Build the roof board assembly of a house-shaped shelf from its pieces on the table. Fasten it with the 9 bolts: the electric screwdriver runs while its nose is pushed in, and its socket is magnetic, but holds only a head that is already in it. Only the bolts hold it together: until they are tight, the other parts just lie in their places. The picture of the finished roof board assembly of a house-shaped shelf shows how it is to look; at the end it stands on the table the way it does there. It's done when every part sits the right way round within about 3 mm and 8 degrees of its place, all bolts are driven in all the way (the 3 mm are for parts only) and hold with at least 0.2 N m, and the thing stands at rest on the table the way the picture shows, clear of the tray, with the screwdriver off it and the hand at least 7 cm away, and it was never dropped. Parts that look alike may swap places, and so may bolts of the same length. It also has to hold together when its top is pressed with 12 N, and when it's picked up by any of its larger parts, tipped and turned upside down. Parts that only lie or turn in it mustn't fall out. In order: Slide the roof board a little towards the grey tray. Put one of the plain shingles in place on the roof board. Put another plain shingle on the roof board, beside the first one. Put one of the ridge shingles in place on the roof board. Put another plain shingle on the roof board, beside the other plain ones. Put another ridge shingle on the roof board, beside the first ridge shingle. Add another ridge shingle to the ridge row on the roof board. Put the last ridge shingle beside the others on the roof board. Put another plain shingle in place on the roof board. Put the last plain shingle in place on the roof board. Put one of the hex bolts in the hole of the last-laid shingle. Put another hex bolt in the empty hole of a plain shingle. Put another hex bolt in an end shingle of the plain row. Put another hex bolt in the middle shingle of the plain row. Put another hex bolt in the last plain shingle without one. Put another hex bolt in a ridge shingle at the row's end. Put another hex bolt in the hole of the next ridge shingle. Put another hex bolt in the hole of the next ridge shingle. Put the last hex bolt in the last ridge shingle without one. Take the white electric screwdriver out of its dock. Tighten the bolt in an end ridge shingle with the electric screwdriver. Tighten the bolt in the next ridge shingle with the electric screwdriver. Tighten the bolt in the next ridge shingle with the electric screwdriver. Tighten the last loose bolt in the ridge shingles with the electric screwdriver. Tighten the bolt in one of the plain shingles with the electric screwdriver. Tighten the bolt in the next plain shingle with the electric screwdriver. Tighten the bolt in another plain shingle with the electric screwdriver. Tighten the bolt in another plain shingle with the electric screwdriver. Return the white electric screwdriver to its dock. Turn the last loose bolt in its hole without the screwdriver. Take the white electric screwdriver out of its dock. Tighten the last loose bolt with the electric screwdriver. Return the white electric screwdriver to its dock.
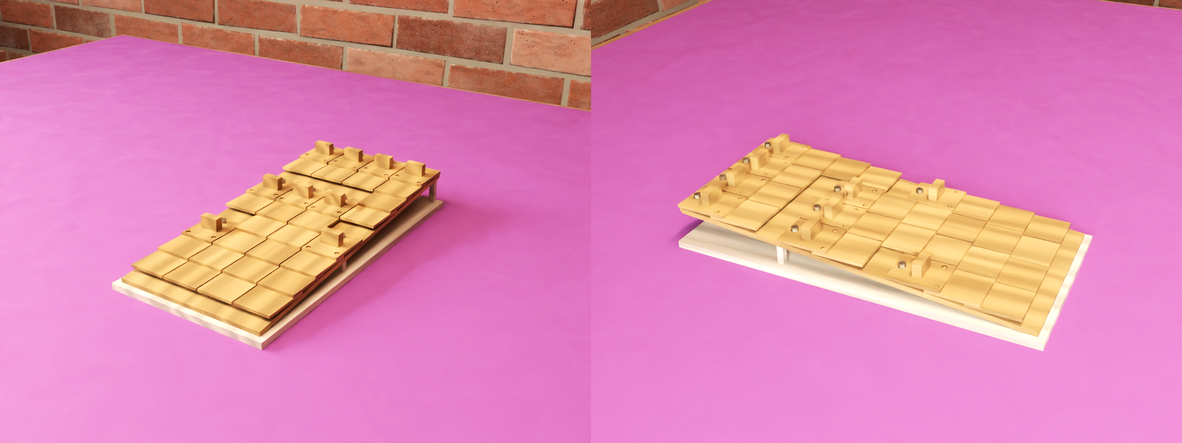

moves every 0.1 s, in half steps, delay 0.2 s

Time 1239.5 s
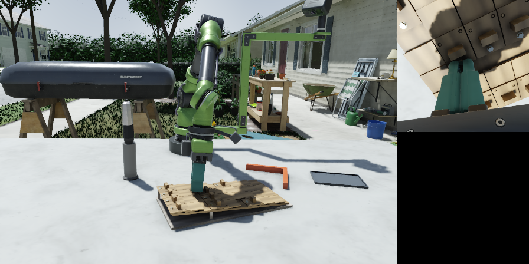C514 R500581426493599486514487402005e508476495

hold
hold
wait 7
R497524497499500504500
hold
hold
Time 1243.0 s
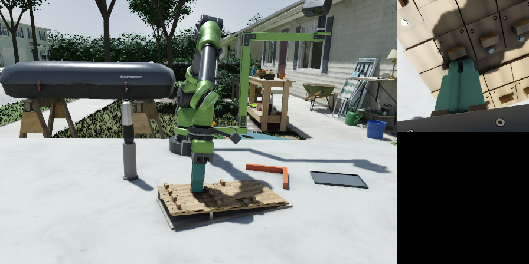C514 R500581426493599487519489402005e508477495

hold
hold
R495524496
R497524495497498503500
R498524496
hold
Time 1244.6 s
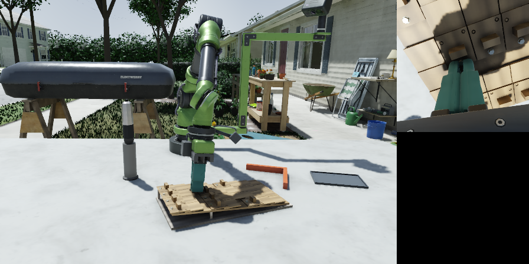C514 R500581426493599487523489403005e508477495

R500524497
hold
R498524496
R498524496499496502500
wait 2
R498524496499498504500
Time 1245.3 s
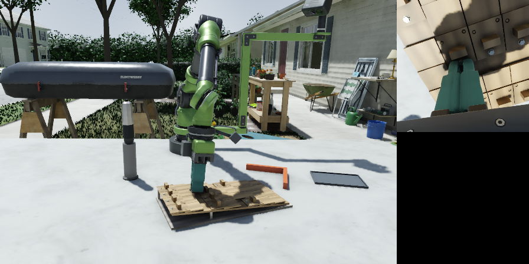C514 R500581426493599487525489404005e507477495

hold
hold
R498524496499496502500
hold
hold
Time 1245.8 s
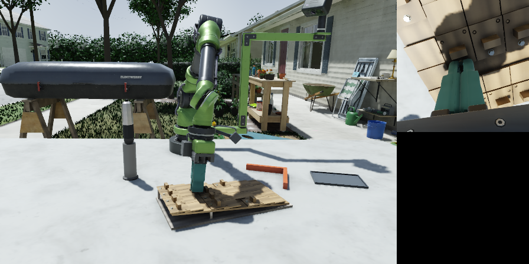C514 R500581426493599487526489404005e507477495

R498524496499498504500
hold
R498526496
R498526496499496502500
hold
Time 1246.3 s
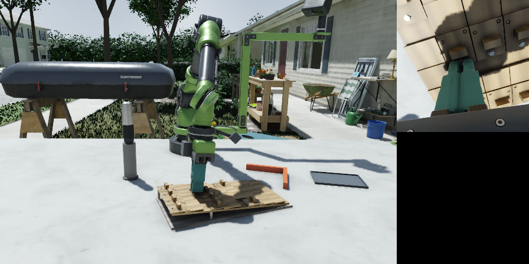C514 R500581426493599487527489404005e507477495

hold
R498524496499496504500
hold
hold
hold
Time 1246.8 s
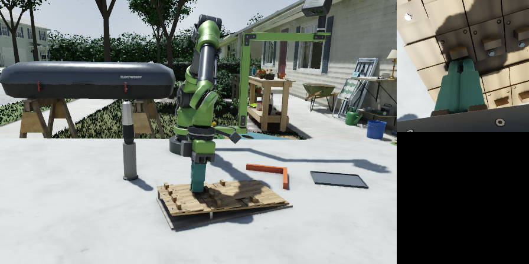C514 R500581426493599487529489405005e507477495

hold
R498524496499496502500
hold
hold
R500524497499498504500
hold
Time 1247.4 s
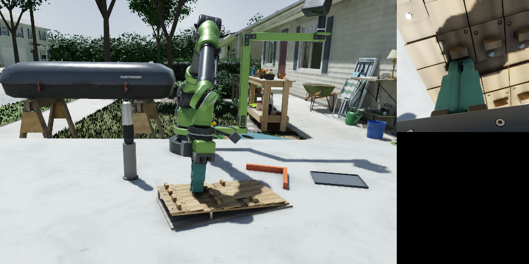C514 R500581426494599487530489405005e507477495

R498526496500496503500
hold
R497524497
R497524497497498503500
hold
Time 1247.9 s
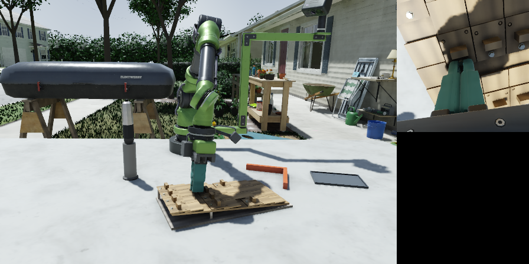C514 R500581426493599487532490406005e507477494

hold
R498526496500496503500
hold
R497524497
hold
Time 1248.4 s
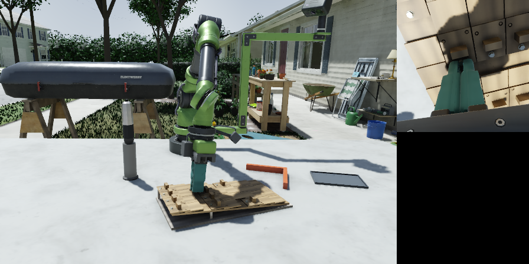C514 R500581426493599487533490406005e507477495

hold
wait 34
R497526497499498502500
hold
hold
R497524497499498504500
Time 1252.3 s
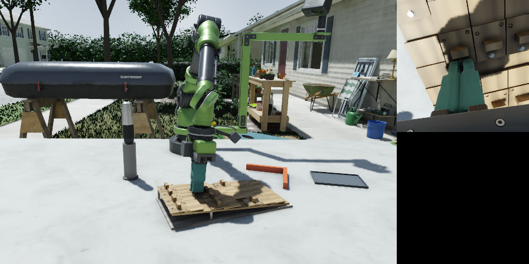C514 R500581426493599487534490407005e507477495

hold
hold
R498526496500496503500
hold
R498526499
hold
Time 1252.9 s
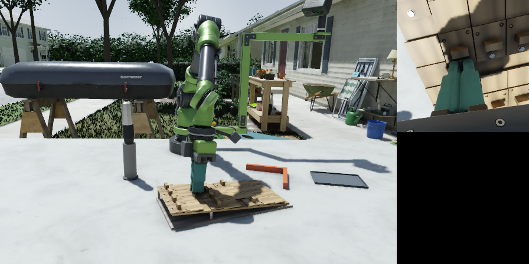C514 R500581426493599487536490407005e507477494

R498524499499498502500
hold
R497526497
R497524497500498503500
hold
R497524497497496503500
hold
